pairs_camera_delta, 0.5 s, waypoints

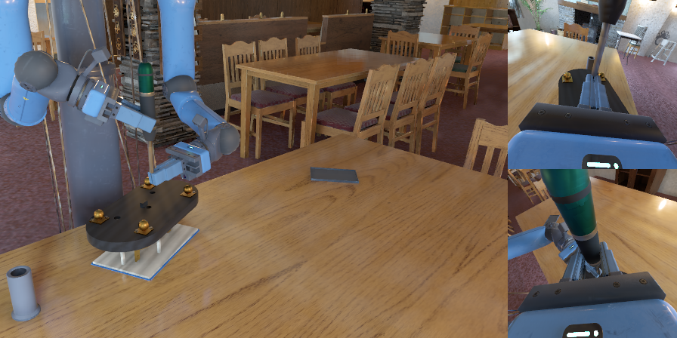R -215 -97 936, 86 39 34, 19 38 -91, 30. L -211 17 991, -63 41 -66, -78 -27 57, 2. Base. Camera 573, 3 -92 -38

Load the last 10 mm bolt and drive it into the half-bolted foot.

R: position x=+0 y=-2 z=+0 rotation rx=+0.0 ry=-0.1 rz=+0.1 grip=-29 | L: position x=+5 y=-1 z=+6 rotation rx=+0.0 ry=-0.1 rz=+0.1 grip=+9 | base forward=+0 left=+0 turn_left=+0.0
